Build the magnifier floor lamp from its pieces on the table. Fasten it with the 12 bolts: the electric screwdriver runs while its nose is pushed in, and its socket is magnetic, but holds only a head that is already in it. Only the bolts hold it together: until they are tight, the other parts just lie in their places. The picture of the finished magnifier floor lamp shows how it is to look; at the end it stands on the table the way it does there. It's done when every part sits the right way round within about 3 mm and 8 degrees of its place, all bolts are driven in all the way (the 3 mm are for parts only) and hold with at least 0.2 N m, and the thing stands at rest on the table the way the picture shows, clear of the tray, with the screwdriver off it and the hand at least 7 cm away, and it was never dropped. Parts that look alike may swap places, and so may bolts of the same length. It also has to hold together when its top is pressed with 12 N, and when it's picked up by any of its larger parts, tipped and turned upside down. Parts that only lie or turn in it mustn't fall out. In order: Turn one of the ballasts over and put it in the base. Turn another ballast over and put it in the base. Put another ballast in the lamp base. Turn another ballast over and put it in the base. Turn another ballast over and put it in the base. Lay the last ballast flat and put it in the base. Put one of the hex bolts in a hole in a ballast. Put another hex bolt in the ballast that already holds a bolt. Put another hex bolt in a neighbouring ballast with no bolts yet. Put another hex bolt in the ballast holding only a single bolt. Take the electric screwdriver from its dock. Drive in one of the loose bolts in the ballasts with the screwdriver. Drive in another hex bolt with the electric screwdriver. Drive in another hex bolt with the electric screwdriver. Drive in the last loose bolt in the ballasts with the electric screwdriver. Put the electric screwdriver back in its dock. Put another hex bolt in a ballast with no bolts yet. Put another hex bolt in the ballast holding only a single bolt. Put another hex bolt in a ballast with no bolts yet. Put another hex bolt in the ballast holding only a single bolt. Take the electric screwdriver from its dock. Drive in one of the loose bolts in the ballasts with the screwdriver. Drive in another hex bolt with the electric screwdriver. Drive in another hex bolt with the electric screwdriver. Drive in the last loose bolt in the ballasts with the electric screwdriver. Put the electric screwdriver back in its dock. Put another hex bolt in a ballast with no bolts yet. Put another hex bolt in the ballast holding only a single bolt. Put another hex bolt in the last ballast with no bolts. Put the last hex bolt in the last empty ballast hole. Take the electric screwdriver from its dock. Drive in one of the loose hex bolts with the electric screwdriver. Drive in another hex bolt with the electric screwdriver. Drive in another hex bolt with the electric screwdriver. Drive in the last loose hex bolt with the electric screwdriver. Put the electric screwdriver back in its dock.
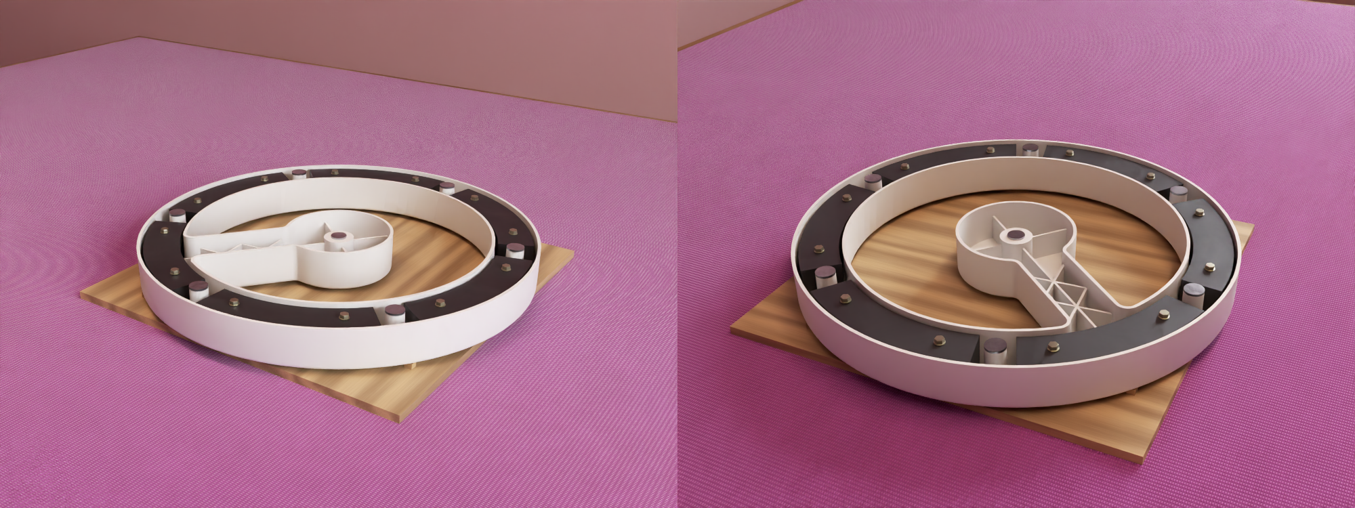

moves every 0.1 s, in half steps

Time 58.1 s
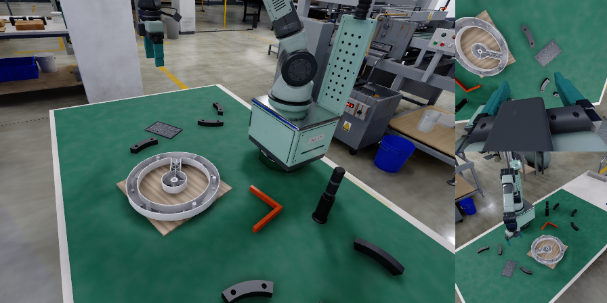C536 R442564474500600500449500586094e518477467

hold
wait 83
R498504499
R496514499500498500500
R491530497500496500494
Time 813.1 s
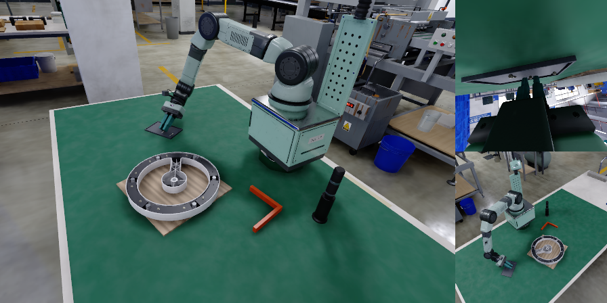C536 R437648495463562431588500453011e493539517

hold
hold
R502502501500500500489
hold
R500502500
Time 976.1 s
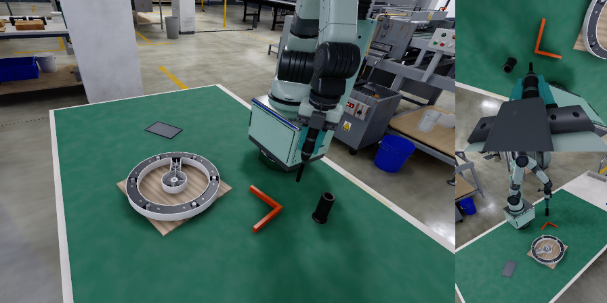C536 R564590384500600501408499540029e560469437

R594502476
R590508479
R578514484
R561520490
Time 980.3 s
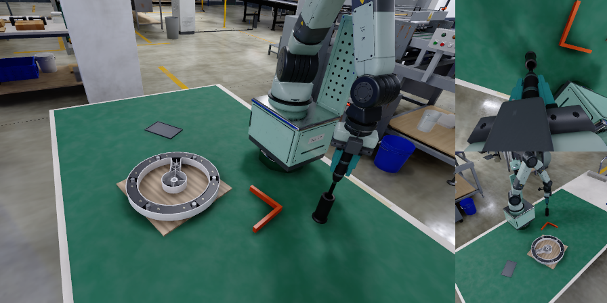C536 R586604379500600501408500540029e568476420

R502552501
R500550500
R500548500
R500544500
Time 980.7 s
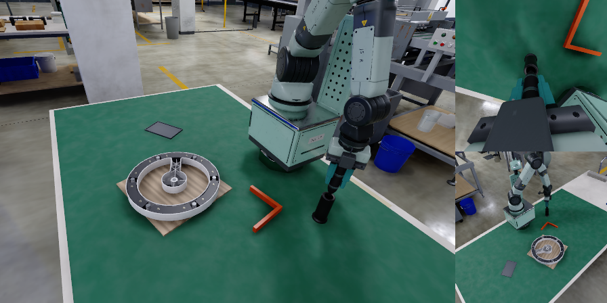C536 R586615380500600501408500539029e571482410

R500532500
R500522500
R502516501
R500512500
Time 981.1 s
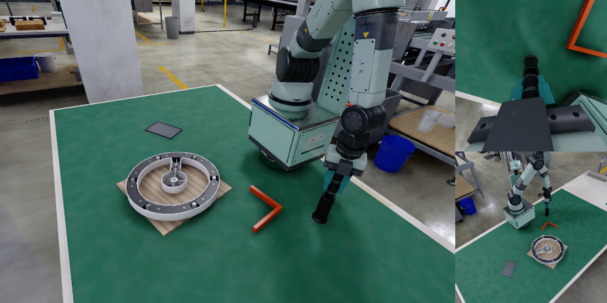C536 R586620380500600501408500540029e573485406

R498508499
hold
hold
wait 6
R502500501500500500526
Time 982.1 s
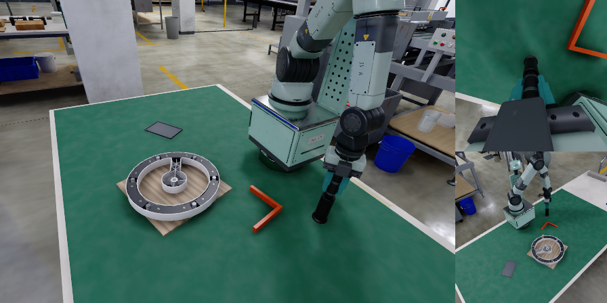C536 R586621379500600501408500540029e573486405

hold
hold
hold
hold
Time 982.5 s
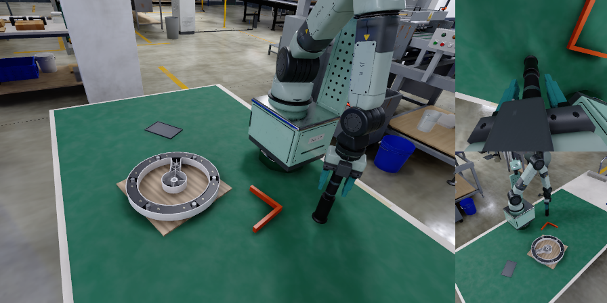C536 R586621379500600501408500540055e574486405

hold
hold
R500494500
R498484499
R498468499
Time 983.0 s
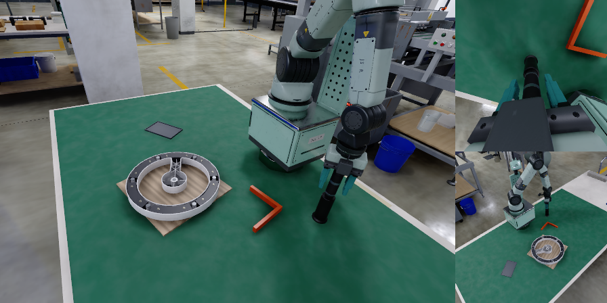C536 R586619379500600501408500539055e573485406

R499454502
R499440502
R500428500
R499422497
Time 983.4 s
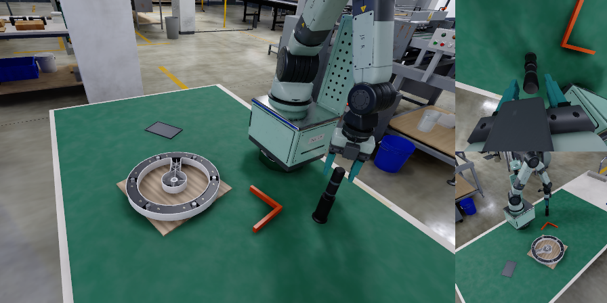C536 R586605380500600500408500540055e569478416

R499424497
R500434500
R500448500
R500464500
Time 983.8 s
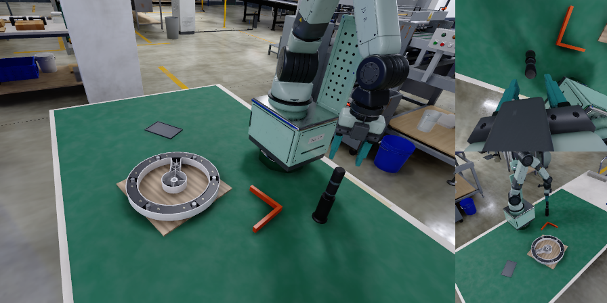C536 R586592379500600500408500540055e567472428

R500478500
R500490500
hold
R500500500
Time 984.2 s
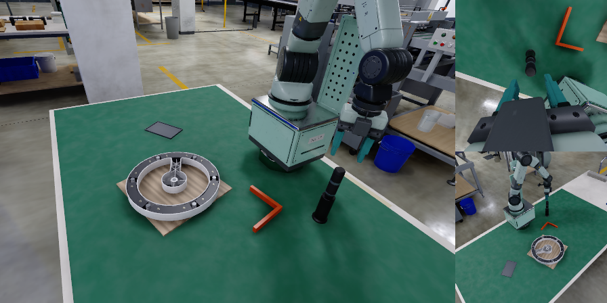C536 R586590379500600501408500540055e567471431

hold
hold
hold
hold
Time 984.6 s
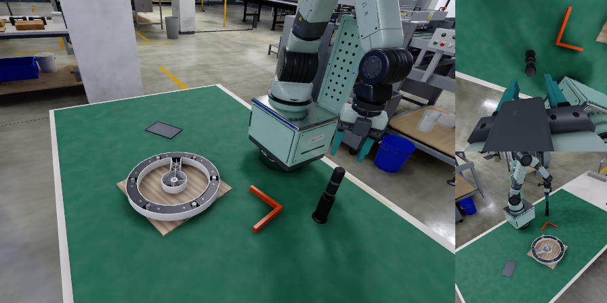C536 R586590379500600501408500540055e567471431

hold
hold
hold
hold
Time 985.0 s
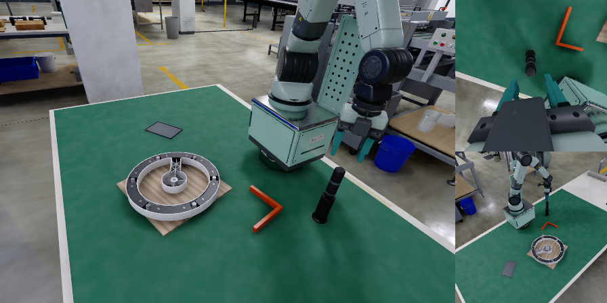C536 R586590379500600501408500540055e567471431

done
